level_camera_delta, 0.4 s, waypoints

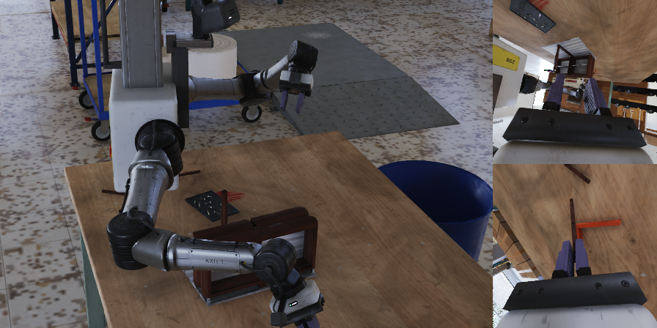R 158 1013 1200, 47 83 -30, -86 50 3, 7. L 154 908 2112, -21 71 -67, 96 3 -26, 35. Base. Camera 1174, 1 46 89, 100 -2 0

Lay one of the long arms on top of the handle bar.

R551459629491460501493 L507448492501517458497
